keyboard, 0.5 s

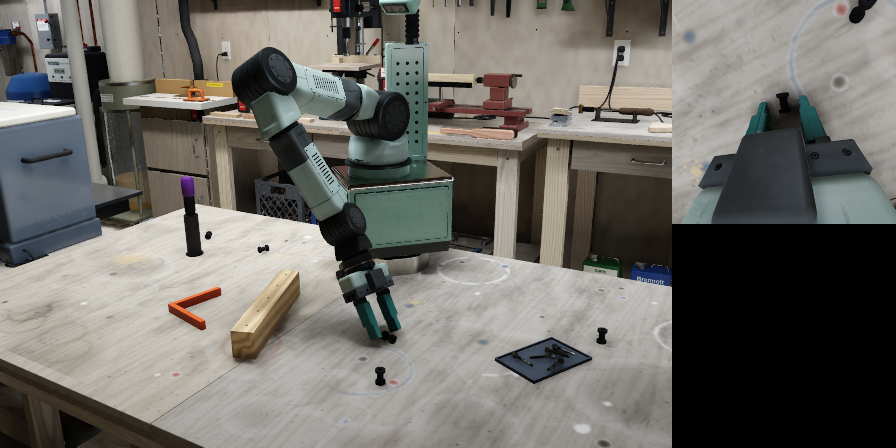R 75 604 1184, 34 85 -41, -77 0 -64, 42. Camera 627, -1 31 95, 100 3 0

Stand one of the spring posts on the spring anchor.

> f2 x40
